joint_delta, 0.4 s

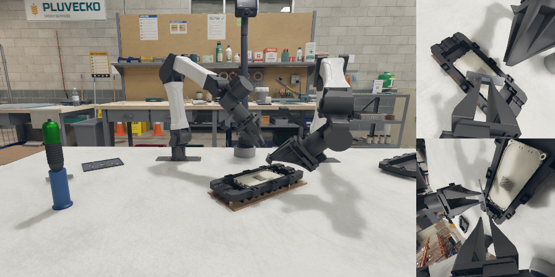R joints 50 -10 125 24 75 -104, 310 5 137, 21 66 -72, -26 -68 -69, 15. L joints 19 25 96 62 45 89, 354 38 108, -27 -66 -70, -94 34 4, 17. Camera 1019 -143 312, -97 -3 -22, -3 100 0

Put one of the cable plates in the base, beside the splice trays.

R499499499506499500500 L500500500500500500497
